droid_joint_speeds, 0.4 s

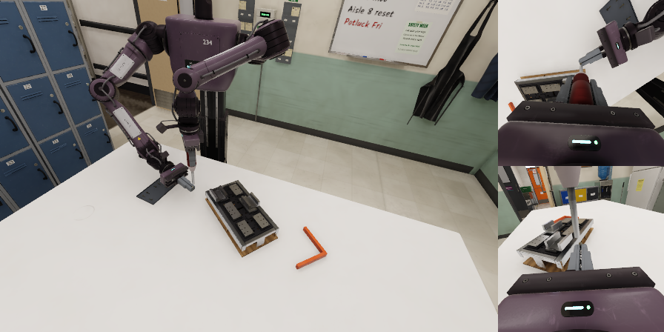R joints 48 33 -114 79 38 12 -119, 482 32 104, 49 86 -17, 87 -50 0, 2. L joints 109 15 -120 94 -64 16 -77, 485 46 249, 0 -1 -100, -90 -43 1, 33. Torso joints 820. Base. Camera 1137 272 753, -79 -2 -61, -9 99 9

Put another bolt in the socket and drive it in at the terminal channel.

[0.00, 0.00, 0.00, 0.00, 0.00, 0.00, 0.00, 1.00, -0.04, -0.05, -0.02, -0.05, 0.02, -0.03, -0.02, 0.79, 0.000, 0.000, 0.000, 0.000]
